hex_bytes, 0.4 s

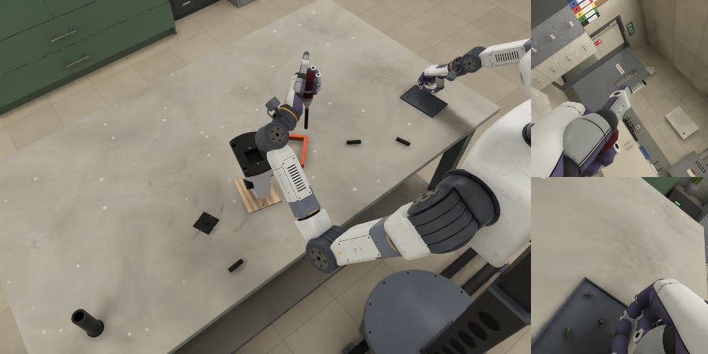R 541 1144 1180, -9 99 -6, -70 -2 71, 0, tips 17 41 106, 19 54 107, 6 44 67, -10 42 60, -21 41 54. L 120 743 841, 95 -16 28, 29 11 -95, 0, tips 66 -95 79, 22 -42 80, 5 -41 77, -12 -37 73, -29 -47 75. Base. Camera 1165, -5 81 58, 100 6 0

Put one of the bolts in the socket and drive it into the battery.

83680F7B47F883883AFFF8008008008008008008017FE814800800800800800800800800800800800800FFF800800800800800800800800800800800800800800800800800800
